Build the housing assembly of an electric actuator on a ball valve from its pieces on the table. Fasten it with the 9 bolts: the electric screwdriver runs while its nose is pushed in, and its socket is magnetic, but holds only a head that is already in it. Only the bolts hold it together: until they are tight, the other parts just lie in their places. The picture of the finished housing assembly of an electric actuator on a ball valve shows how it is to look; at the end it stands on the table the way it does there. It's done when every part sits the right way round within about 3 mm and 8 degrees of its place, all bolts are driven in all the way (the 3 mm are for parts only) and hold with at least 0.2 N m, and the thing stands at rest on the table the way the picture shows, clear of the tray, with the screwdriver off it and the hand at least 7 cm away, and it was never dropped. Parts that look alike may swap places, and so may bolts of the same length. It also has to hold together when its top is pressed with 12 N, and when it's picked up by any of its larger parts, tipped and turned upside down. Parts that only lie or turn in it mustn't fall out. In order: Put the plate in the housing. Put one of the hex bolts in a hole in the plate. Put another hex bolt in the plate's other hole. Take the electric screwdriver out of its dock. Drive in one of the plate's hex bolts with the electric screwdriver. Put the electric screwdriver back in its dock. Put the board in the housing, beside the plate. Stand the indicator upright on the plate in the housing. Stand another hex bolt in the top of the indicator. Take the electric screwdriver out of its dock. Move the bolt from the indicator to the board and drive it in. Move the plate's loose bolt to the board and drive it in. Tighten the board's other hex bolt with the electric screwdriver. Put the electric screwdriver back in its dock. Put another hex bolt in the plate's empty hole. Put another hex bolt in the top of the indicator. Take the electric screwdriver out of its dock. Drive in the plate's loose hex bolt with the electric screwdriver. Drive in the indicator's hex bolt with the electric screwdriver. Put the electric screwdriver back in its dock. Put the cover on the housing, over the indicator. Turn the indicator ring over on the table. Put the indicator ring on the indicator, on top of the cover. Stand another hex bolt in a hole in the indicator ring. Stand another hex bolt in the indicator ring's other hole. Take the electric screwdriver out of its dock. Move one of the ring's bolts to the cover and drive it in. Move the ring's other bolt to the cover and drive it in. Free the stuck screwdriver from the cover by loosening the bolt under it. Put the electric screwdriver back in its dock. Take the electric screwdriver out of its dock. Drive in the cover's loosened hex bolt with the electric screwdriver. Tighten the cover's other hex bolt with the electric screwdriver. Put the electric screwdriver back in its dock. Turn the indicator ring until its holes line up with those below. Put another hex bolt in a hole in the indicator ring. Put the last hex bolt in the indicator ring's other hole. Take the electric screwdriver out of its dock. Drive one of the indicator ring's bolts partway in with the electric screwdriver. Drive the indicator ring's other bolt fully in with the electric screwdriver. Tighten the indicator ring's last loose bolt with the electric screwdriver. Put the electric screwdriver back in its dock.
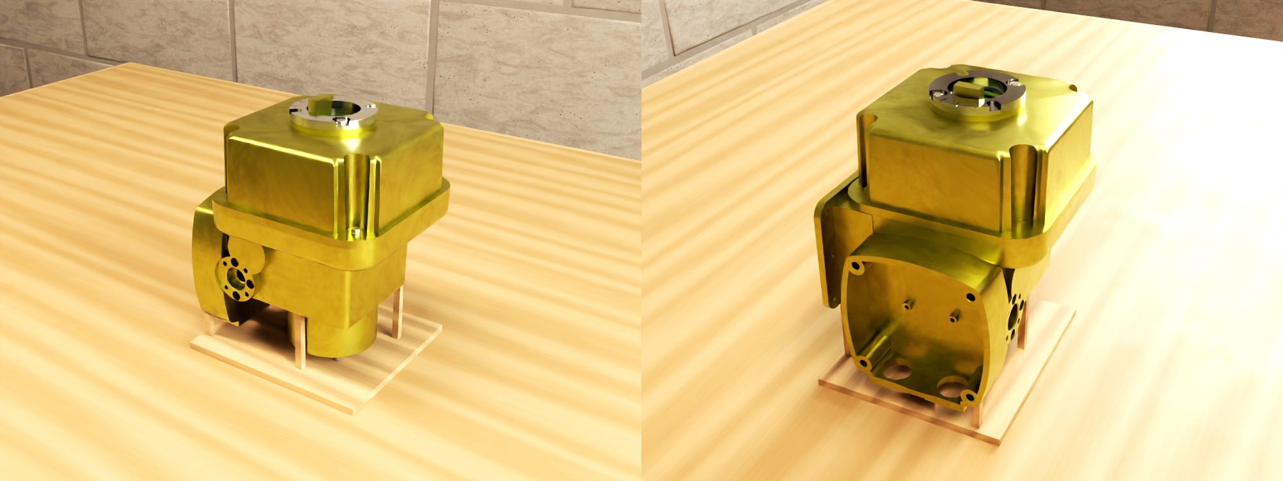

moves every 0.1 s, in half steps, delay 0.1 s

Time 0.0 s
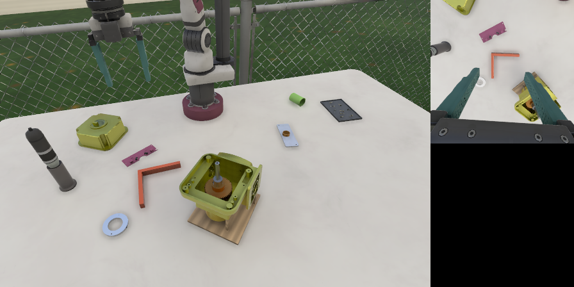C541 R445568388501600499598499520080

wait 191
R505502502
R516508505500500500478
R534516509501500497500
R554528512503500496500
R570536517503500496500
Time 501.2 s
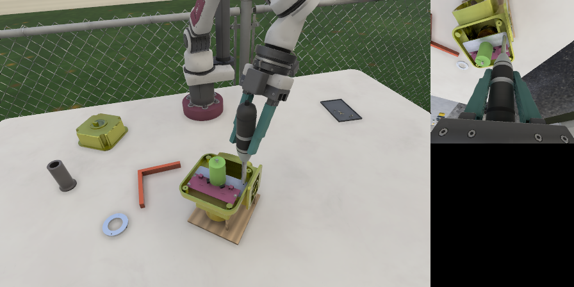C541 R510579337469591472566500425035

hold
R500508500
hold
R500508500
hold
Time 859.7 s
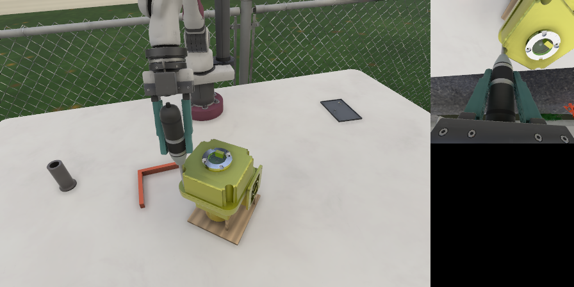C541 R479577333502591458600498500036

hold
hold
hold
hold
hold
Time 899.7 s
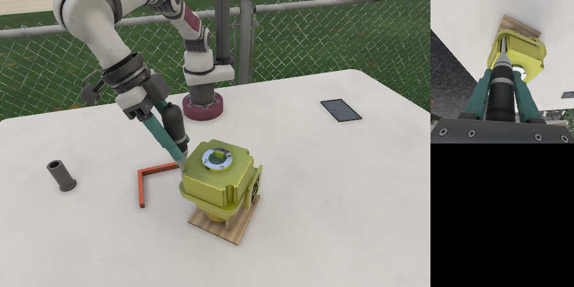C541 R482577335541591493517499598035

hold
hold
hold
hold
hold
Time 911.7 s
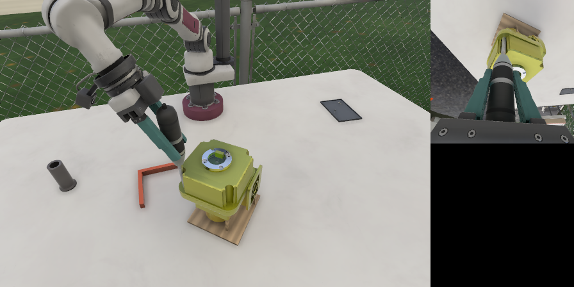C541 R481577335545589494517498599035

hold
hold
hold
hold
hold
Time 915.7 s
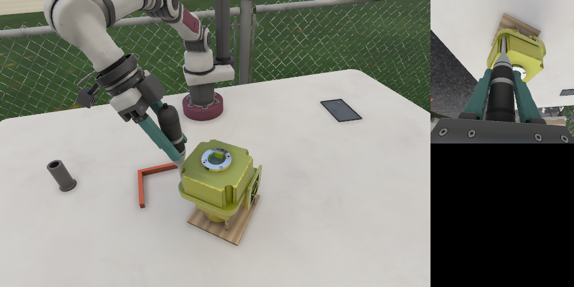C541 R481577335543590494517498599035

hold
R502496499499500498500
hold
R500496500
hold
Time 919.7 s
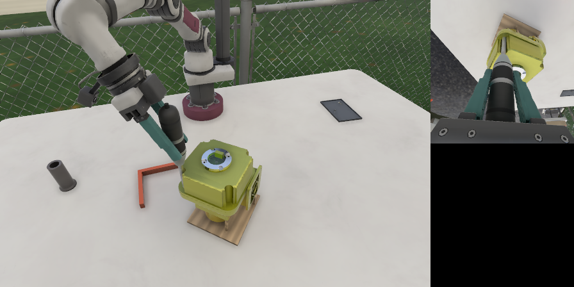C541 R481577335543590494517498599035

hold
hold
hold
hold
hold
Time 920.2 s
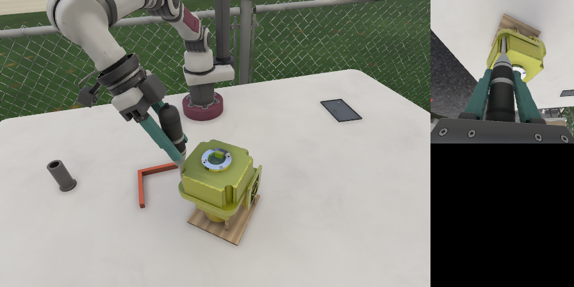C541 R481577335543590494517498599035

hold
hold
hold
hold
hold
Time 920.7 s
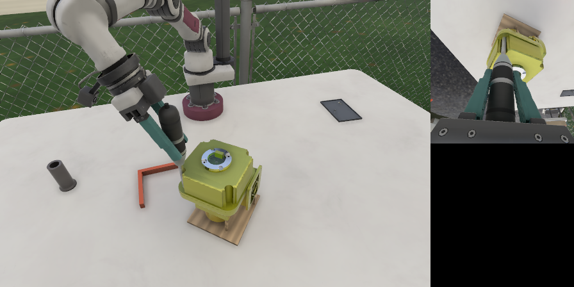C541 R481577335543590494517498599035

hold
hold
hold
hold
hold
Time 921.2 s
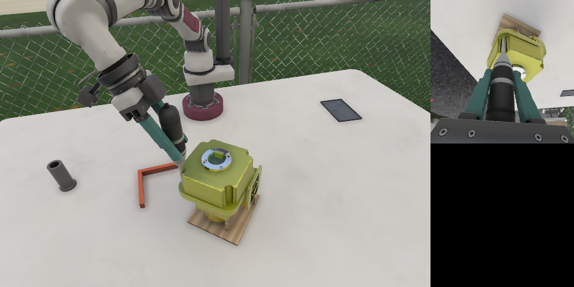C541 R481577335543590494517498599035

hold
hold
hold
hold
hold
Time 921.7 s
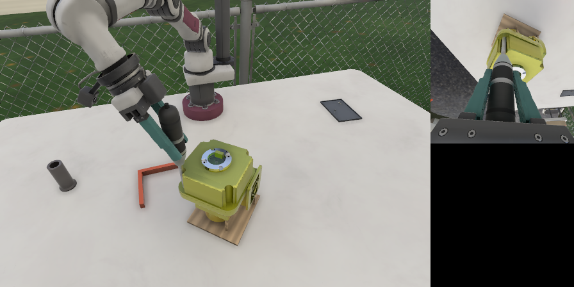C541 R481577335543590494517498599035

hold
hold
hold
hold
hold
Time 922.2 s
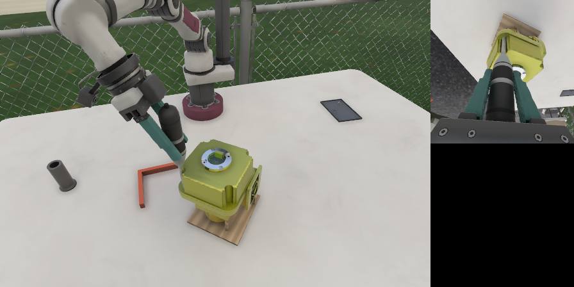C541 R481577335543590494517498599035

hold
hold
hold
hold
hold
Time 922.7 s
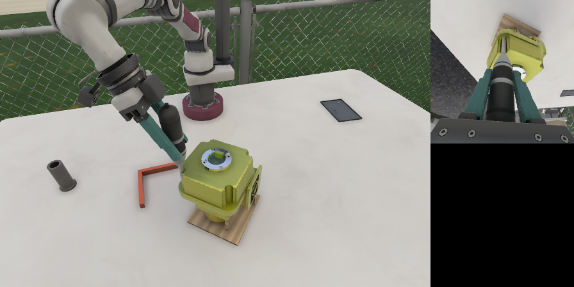C541 R481577335543590494517498599035

hold
hold
hold
hold
hold
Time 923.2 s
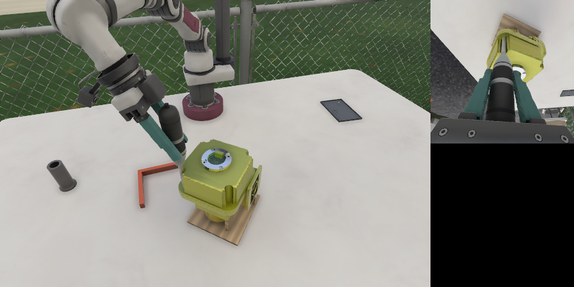C541 R481577335543590494517498599035

hold
hold
hold
hold
hold
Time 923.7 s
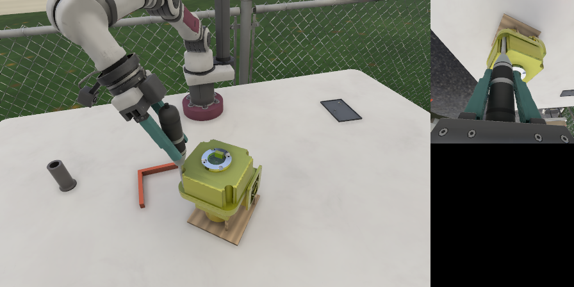C541 R481577335543590494517498599035

hold
hold
hold
hold
hold
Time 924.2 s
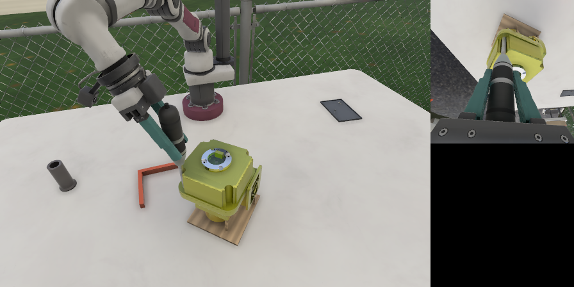C541 R481577335543590494517498599035

hold
hold
hold
hold
hold
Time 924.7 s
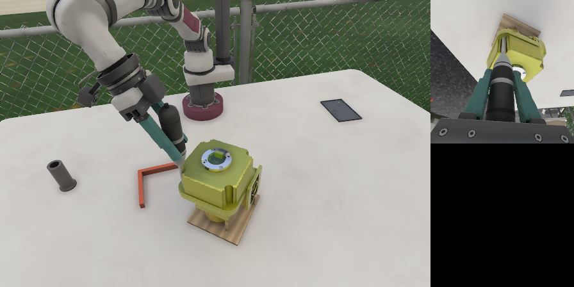C541 R481577335543590494517498599035

hold
hold
hold
hold
hold
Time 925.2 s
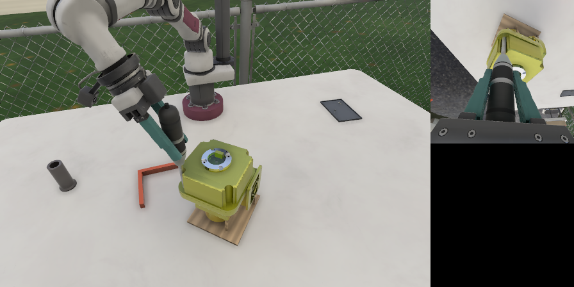C541 R481577335543590494517498599035

hold
hold
hold
hold
hold
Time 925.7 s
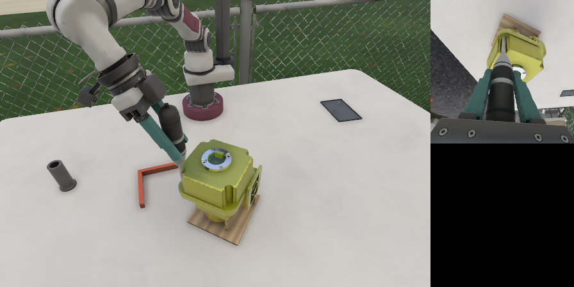C541 R481577335543590494517498599035

hold
hold
hold
hold
hold
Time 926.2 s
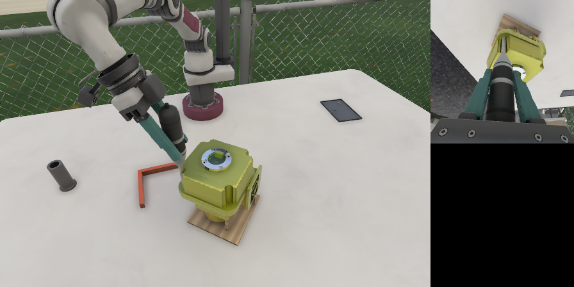C541 R481577335543590494517498599035

hold
hold
hold
hold
hold
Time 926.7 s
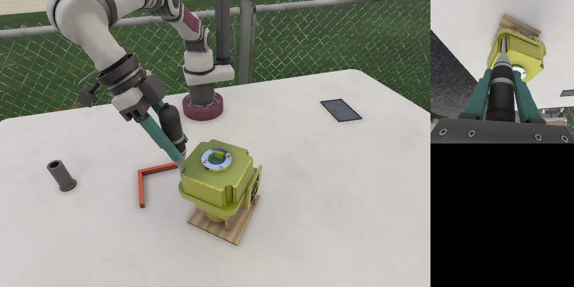C541 R481577335543590494517498599035

hold
hold
hold
hold
hold
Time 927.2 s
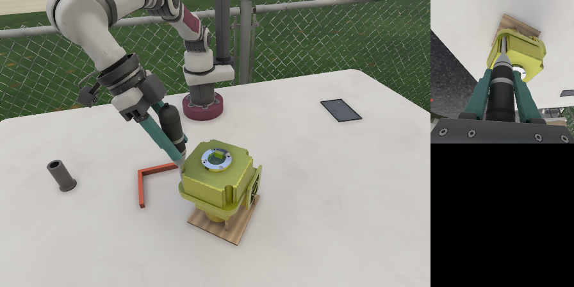C541 R481577335543590494517498599035

hold
hold
hold
R500496500499504498500
R499496498499516498500
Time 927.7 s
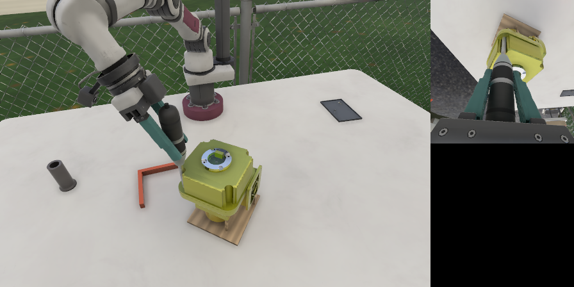C541 R481577335543590493518499598035

R501496497499528498500
R501496497499532498500
R498496496499534498500
R498496496499534498500
R498496496499532498500
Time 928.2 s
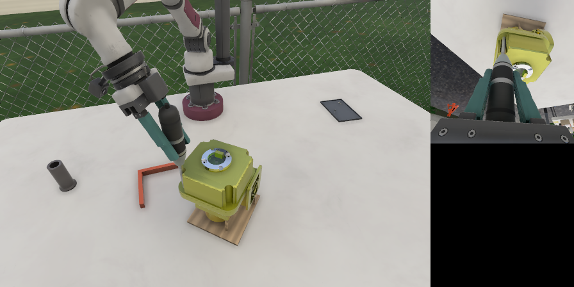C541 R481577334540590482545498589035

R498496496497532499500
R498496496497534499500
R498496496497534499500
R498496496497532499500
R496496497498532501500
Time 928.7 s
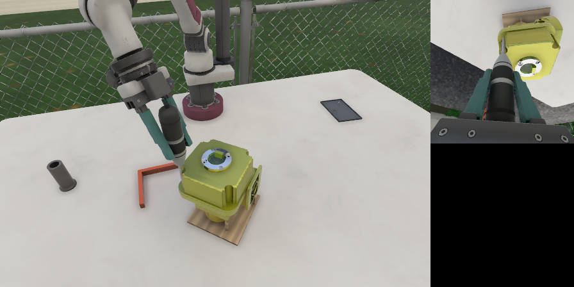C541 R481577334532590472570498572035

R496496497498532501500
R496496497498534501500
R496496497498534501500
R498496496498532501500
R498496496498532501500
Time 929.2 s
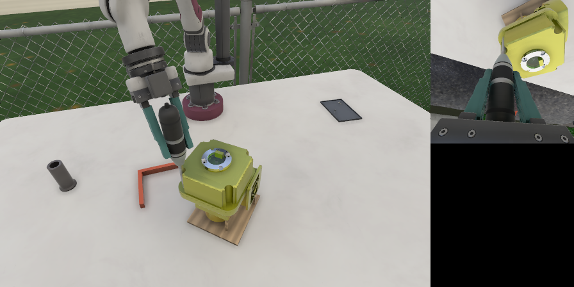C541 R480577333522591464588497548035

R496496497498534501500
R496498497498528501500
R499498498498516501500
hold
hold
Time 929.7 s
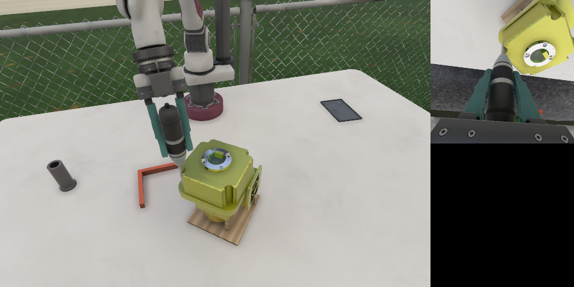C541 R480577333514591461596497529035

hold
hold
hold
hold
hold
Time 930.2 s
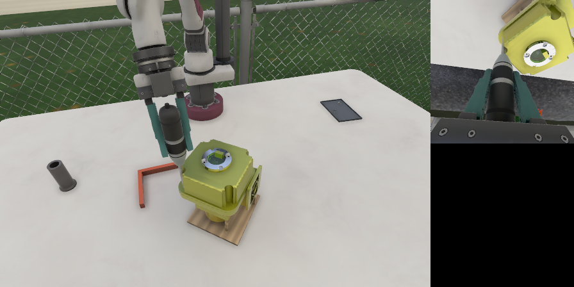C541 R480577333514591461596497529035

R499498498
hold
hold
hold
hold
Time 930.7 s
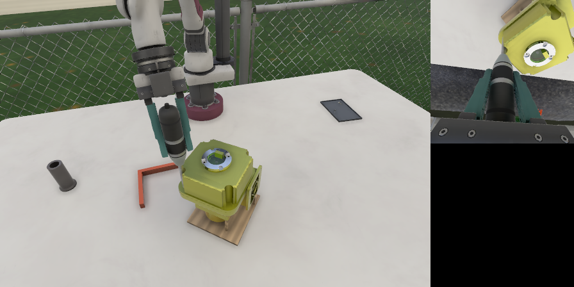C541 R480577333515591461596497529035

hold
hold
hold
hold
hold
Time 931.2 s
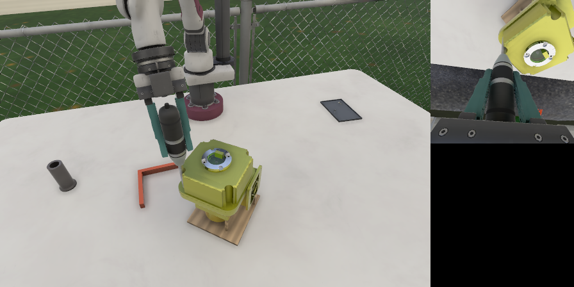C541 R480577333515591461596497529035

hold
hold
hold
hold
hold
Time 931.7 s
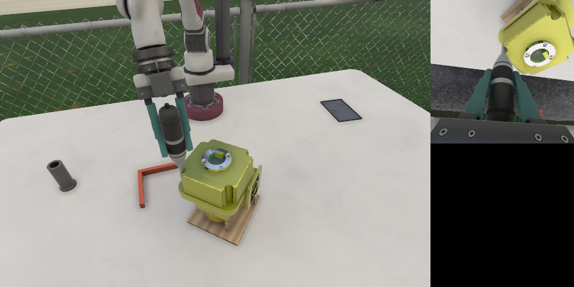C541 R480577333515591461596497529035

hold
hold
hold
hold
hold
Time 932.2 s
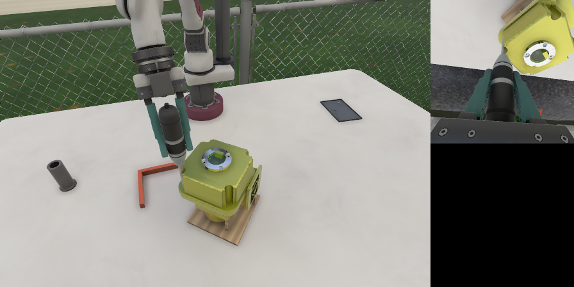C541 R480577333515591461596497529035

hold
hold
hold
hold
hold
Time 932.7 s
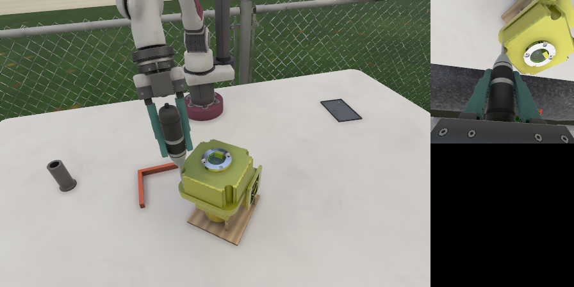C541 R480577333515591461596497529035

hold
hold
hold
hold
hold
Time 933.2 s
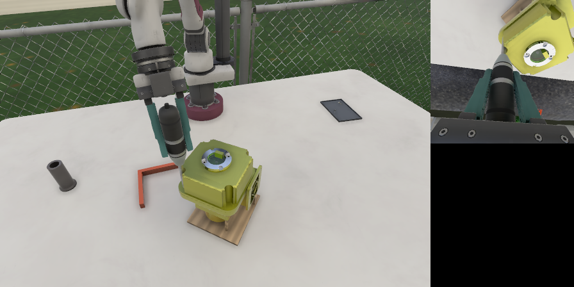C541 R480577333515591461596497529035

hold
hold
hold
hold
hold
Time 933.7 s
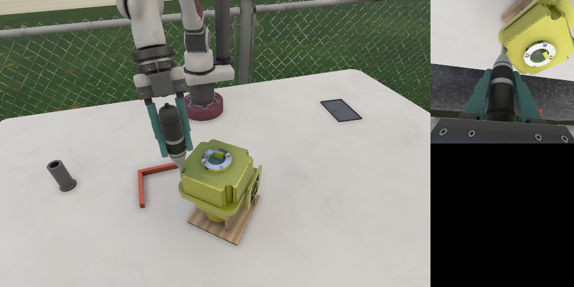C541 R480577333515591461596497529035

hold
hold
hold
hold
hold
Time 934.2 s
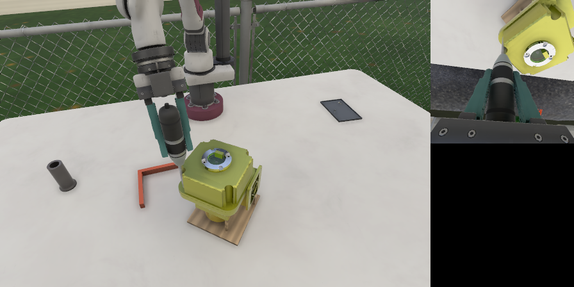C541 R480577333515591461596497529035

hold
hold
hold
hold
hold
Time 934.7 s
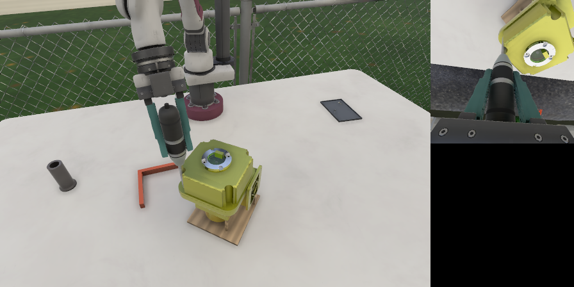C541 R480577333515591461596497529035

hold
R499498498497500499500
R499498498499500498500
R499498498498500496500
R500498500500500496500
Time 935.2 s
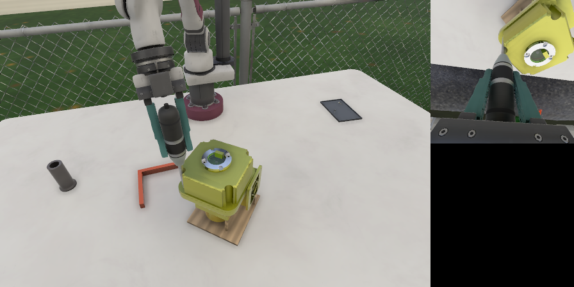C541 R479577333515591461595497530035

hold
hold
hold
R500498500500502496500
hold
